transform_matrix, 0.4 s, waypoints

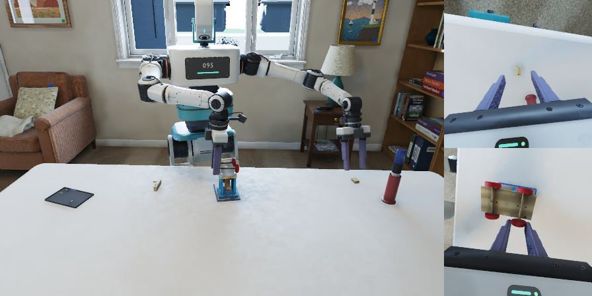R 545 -60 123, -8 -5 -100, 99 -9 -8, 34. L 560 531 62, 34 -1 -94, 1 100 -1, 64. Base. Camera 1511 -280 642, -89 22 -40, 24 97 0
right matrix: 0.087 0.993 -0.082 0.545 0.994 -0.092 -0.054 -0.060 -0.061 -0.077 -0.995 0.123; gripper: 0.034
left matrix: -0.940 0.008 0.341 0.560 0.006 1.000 -0.008 0.531 -0.341 -0.005 -0.940 0.062; gripper: 0.064
base: 0.000 0.000 0.000

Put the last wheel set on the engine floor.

right matrix: 0.087 0.993 -0.076 0.545 0.996 -0.087 -0.003 -0.060 -0.010 -0.075 -0.997 0.115; gripper: 0.024
left matrix: -0.942 0.013 0.336 0.560 0.013 1.000 -0.001 0.531 -0.336 0.003 -0.942 0.062
